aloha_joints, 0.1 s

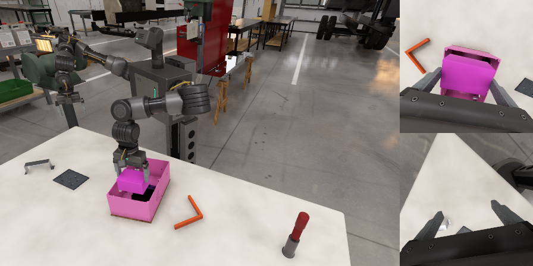R joints 124 45 -118 124 -74 18 95, 441 -311 223, 0 0 -100, -94 34 0, 110. L joints 126 49 -125 114 -74 17 2, 471 372 214, 0 0 -100, 53 -85 0, 106. Torso joints 681. Base. Camera 781 1006 838, -63 -58 -53, -69 72 4
[2.193, 0.860, -2.186, 1.994, -1.297, 0.300, 0.036, 0.96, 2.168, 0.791, -2.066, 2.171, -1.297, 0.309, 1.665, 1.00, 0.681, 0.000, 0.000, 0.000]

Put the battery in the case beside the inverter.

[2.162, 0.873, -2.190, 1.991, -1.283, 0.270, 0.046, 0.85, 2.168, 0.792, -2.066, 2.172, -1.297, 0.308, 1.666, 1.00, 0.681, 0.000, 0.000, 0.000]
